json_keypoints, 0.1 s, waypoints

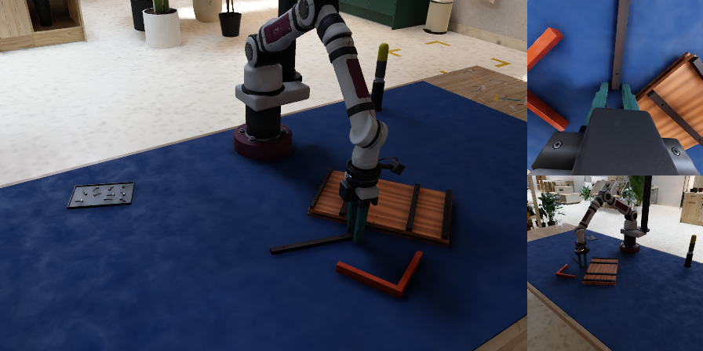R 463 -48 13, 0 0 -100, -96 26 0, 24. Camera 1036 -634 653, -72 45 -53, 52 85 1
{"arm": {"points": [463.2, -48.1, 133.5, 484.2, -53.4, 13.4, 441.3, -41.8, 13.6]}}

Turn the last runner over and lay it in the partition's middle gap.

{"arm": {"points": [462.9, -49.1, 140.0, 483.8, -55.0, 19.9, 440.9, -43.3, 20.1]}}
